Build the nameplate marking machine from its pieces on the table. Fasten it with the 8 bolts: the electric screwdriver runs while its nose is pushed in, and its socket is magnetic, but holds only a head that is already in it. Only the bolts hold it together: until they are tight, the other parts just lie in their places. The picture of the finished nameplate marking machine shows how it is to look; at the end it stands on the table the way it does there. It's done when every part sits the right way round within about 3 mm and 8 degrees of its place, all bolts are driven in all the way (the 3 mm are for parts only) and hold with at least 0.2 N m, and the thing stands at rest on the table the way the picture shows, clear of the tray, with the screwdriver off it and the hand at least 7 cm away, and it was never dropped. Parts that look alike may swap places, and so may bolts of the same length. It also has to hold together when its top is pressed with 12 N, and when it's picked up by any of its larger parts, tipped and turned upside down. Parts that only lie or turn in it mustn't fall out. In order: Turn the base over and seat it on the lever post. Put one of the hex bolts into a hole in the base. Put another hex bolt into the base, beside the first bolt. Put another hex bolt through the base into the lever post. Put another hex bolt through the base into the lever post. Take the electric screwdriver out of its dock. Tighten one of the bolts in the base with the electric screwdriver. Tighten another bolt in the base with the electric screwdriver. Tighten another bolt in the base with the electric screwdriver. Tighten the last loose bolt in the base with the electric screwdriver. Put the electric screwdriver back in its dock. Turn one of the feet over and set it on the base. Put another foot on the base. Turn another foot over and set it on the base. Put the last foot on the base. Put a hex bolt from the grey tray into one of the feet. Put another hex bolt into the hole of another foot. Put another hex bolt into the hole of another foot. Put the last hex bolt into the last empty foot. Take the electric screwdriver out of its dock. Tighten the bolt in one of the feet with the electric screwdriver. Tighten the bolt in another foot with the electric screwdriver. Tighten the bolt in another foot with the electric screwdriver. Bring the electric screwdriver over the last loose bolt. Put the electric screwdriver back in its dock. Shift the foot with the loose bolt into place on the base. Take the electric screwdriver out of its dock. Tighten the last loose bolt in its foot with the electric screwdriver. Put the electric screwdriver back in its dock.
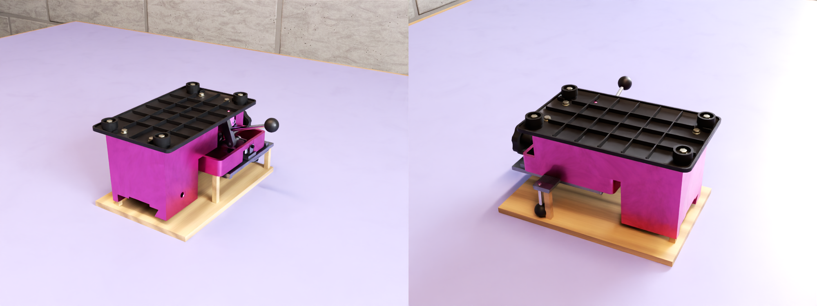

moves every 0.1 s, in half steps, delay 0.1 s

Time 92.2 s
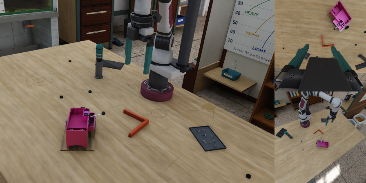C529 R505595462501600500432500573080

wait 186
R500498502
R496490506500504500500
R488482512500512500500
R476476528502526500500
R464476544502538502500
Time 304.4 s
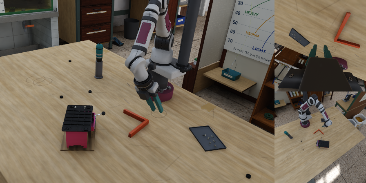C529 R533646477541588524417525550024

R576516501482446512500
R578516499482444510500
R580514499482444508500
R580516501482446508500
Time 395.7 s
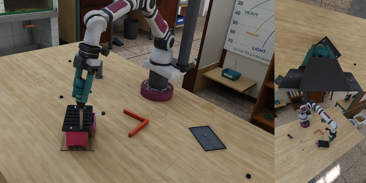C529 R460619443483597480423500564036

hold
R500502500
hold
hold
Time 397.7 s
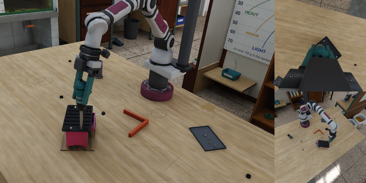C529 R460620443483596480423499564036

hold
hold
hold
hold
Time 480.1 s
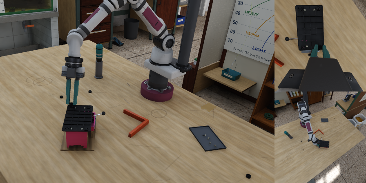C529 R446647478499594466400500504016

R500506500
R498504500
R500502500
hold
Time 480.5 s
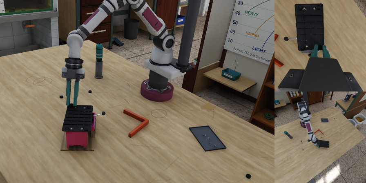C529 R446648478499594466400500504016

R500502500
hold
R500500500
hold
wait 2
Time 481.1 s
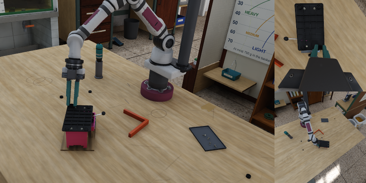C529 R446648478499594466400500504016

hold
hold
R500502500
R500504500
hold
hold
R500504500
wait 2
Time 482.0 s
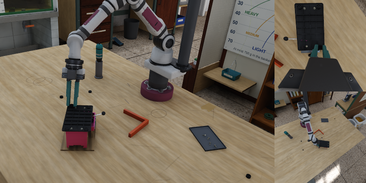C529 R446648478499594466400500504016

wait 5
R500502500500500500515
R500502500500500500505
R500500500
hold
hold
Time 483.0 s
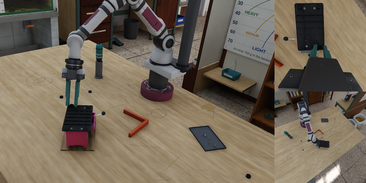C529 R446648478499594466400500504021

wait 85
R500496500
R500488502
R496478508502504500500
R486470526504510498500
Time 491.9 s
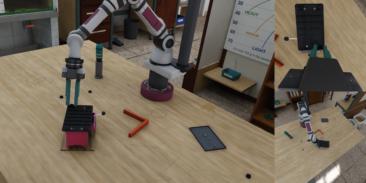C529 R446647478499594466400500504021

R476472546508520496505
R467486570512528494500
R461502584516534492500
R457514592518538492500
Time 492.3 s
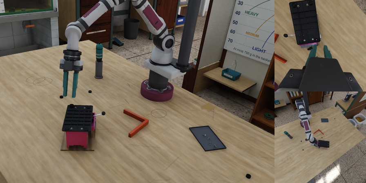C529 R441642487497596471401502517026

R457522594518538494500
R461530592518538494500
R463536592518538492500
R463542588516536494500
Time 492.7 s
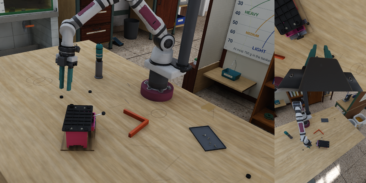C529 R433646507496599483410504543026

R463548584516534494500
R465554576516530494500
R471556566514526496500
R477552550510520498500
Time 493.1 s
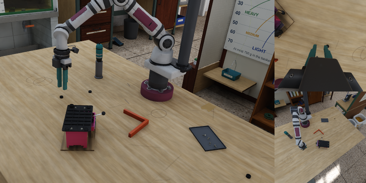C529 R425656524499600494423503564026

R486544532506514500500
R492534518504508500500
R496524510
R500516504502502500500
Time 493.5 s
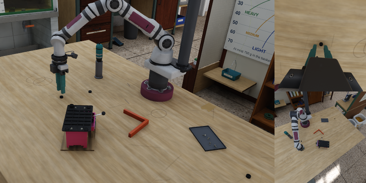C529 R422665532500600499431501572026

R500510502
hold
hold
hold
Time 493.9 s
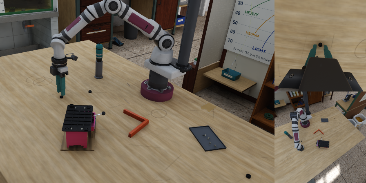C529 R422668532500600500431500573026

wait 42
R500506500
R500516500
R500520500
R500520502
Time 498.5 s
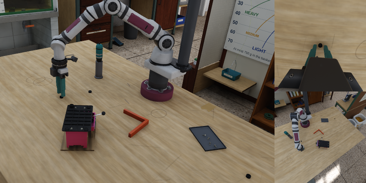C529 R422670532500600500431500573026

R500516502
R500514500
hold
hold
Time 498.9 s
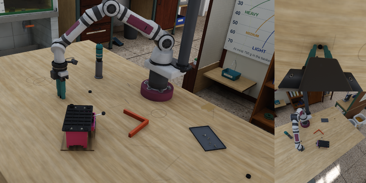C529 R422673533500600500431500573026

R500500500500500500474
hold
hold
hold
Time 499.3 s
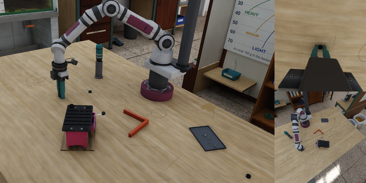C529 R422673533500600500431500573016

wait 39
R500496500
R500484500
R504466496
R514446484
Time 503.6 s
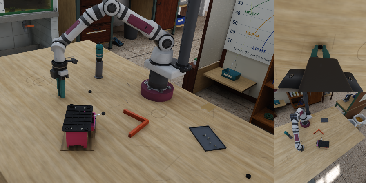C529 R422671532500600500431500573016

R526430468
R541426448
R553430435
R559438427
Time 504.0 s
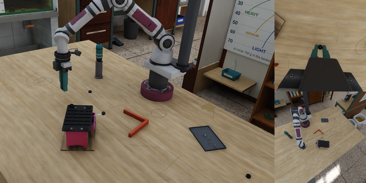C529 R428657524499600500432499573016

R563446423
R565454417
R567462413
R569470413
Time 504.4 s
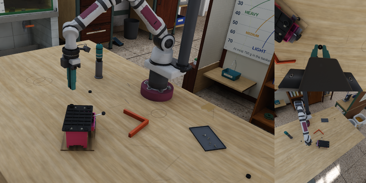C529 R441646508499600501431499573016

R569478413498502498500
R567486413
R563494415
R553506429
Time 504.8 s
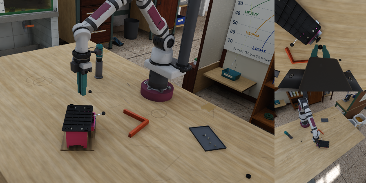C529 R455641489499600501432499573016

R541516446
R524524468
R510524486
R502520496
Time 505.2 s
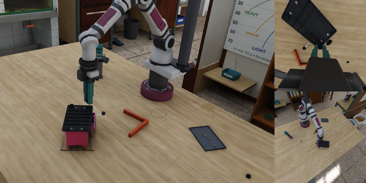C529 R462645480500600501432500573016

R498514498
hold
R500500500
hold
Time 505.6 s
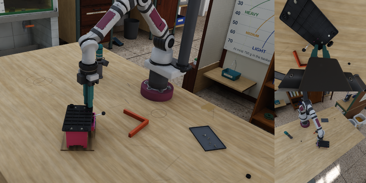C529 R462647479500600500432500573016

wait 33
R500502500
R500504500
R500506500
hold
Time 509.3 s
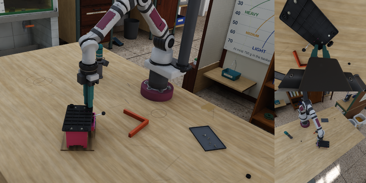C529 R462647479500600500432500573016

R500504500
R500504500
hold
hold
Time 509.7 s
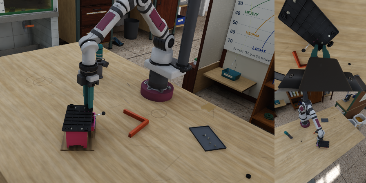C529 R462648479500600500432500573016

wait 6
R502500500
hold
hold
R500502500
hold
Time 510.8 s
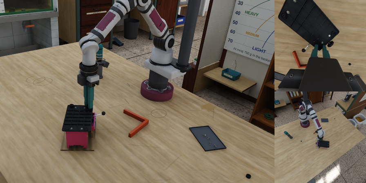C529 R462649479500600500432500573016

R500502500
R502504500
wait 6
R500502500500500500515
R500502500500500500505
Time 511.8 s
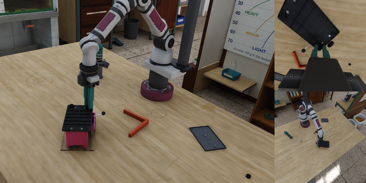C529 R462649479500600500432500573016

hold
hold
R500500502
hold
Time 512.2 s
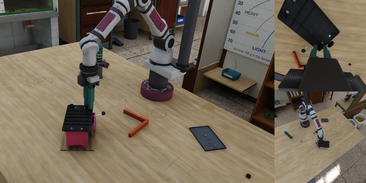C529 R462649479500600500432500573021

R500500500
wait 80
R500492500
R500482500
R498472512500508494500
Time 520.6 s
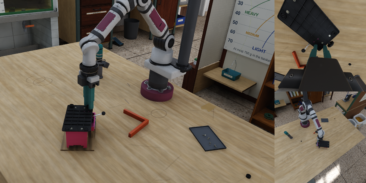C529 R462649480500600500432500573021

R496464532500518484500
R493470550500528474500
R491482564498536466505
R491496570498540462500
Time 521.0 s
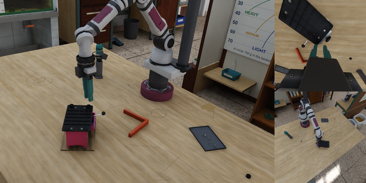C529 R462642485510599499441507581021

R491502574500542462500
R491508576500542462500
R489510574500540462500
R489514574500540462500
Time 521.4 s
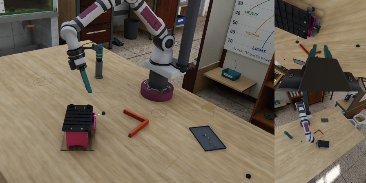C529 R460642501535593490472520594026

R491516574500540462500
R493520574500540462500
R493524574500540462500
R493526574500540464500
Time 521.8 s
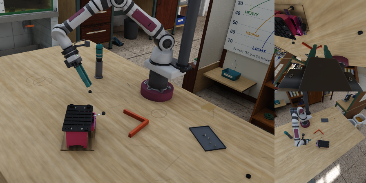C529 R458645516555580476507524597026

R493526572500540464500
R495528572500540464500
R495532574500540464500
R493538572500538464500
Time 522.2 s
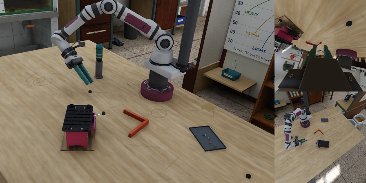C529 R456650532564563457542519589026

R493542566500536466500
R495544556500532472500
R496542542502524478500
R496536526502514486500
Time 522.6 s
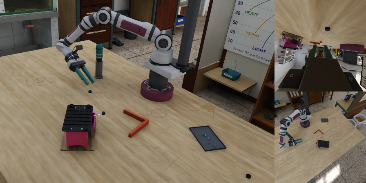C529 R455659546564547439567506574026

R498530516500508494500
R498522508500504498500
R498514504
R498508500502500500500
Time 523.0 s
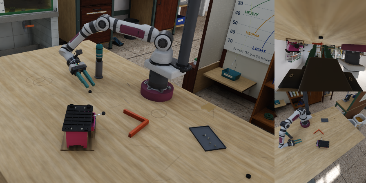C529 R454665550562542434573501569026

R500504500
hold
hold
hold
hold
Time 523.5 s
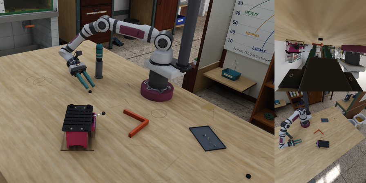C529 R454666550562542434573500569026

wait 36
R500504500
R498514500
R498522502
R500522502
R500518500
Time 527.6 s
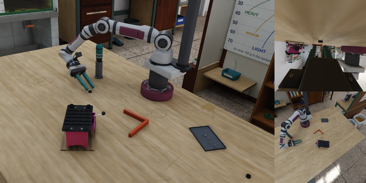C529 R454669550562542434573500569026

R500514498
hold
hold
hold
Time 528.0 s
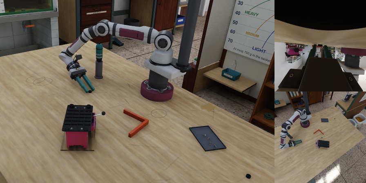C529 R454671550562542434573500569026

hold
R500502500500500500474
hold
R500500500
hold
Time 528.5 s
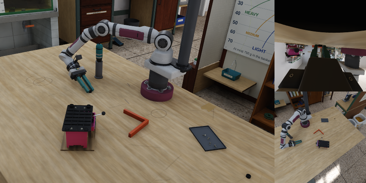C529 R454672550562542434573500569016

hold
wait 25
R500492500
R500482500
R492470490508502504500
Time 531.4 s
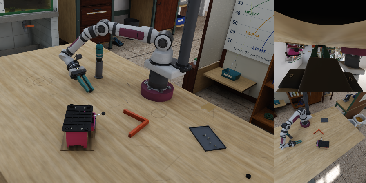C529 R454670550562542434573500569016

R482460472520506510500
R472460458532510518500
R465470448542512522500
R461480444546514524500
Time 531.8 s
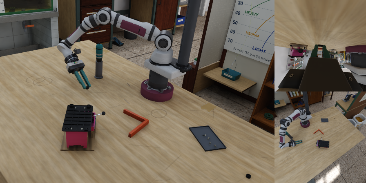C529 R450663543554559440576496564016

R461486442548514526500
R461490440546514528500
R459494440546516528500
R459496444544516526500
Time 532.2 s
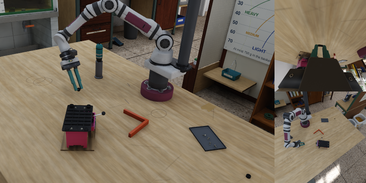C529 R442661531536585461583489554016

R463498446542514524500
R463502448542512524500
R463506448542512524500
R463508446542512524500
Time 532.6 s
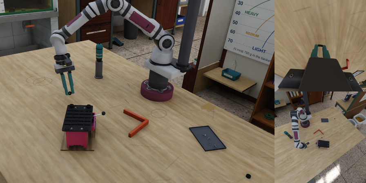C529 R434661520518598488590489542016

R465510444544514526500
R465514444544514526500
R463520444544512526500
R465526448542512524500
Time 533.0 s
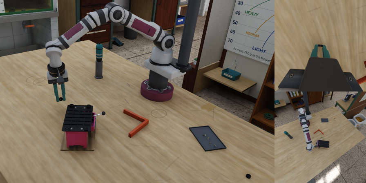C529 R426663508501598519595493530016

R470532458534510520500
R480534472524506514500
R492532486512504508500
R498526496504502504500
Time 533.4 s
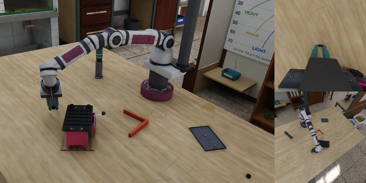C529 R421669500491591540597499523016

R498520500
R498512502
hold
hold
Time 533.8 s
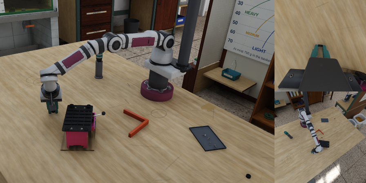C529 R421673500490591541597500523016

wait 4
R500500500500500500515
R500500500500500500509
hold
hold
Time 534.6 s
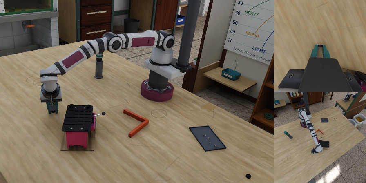C529 R421673500490591541597500523023

R500500500496500500500
R500500500488500498500
R500498502474500494500
R500498504460500490500
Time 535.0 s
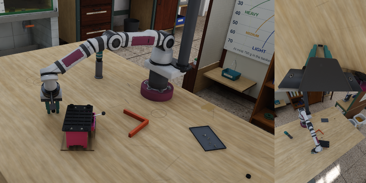C529 R421673500491592537597500523025

R500498506452500488500
R500496506448500485500
R500496504446500485500
R498498504444500485500
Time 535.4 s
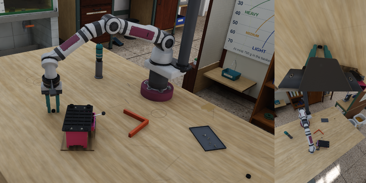C529 R421672501499600506597500523025

R498500504444500485500
R498500502444500485500
R500500502446500487500
R502500500444500487500
